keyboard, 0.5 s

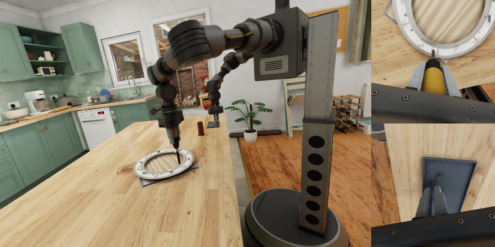R 185 412 1358, -1 100 5, -99 0 -12, 7. L -89 277 737, 1 100 0, 64 -1 77, 30. Base. Camera 440, -4 28 96, 99 15 0

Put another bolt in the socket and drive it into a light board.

L> a2 f10 s3 x29
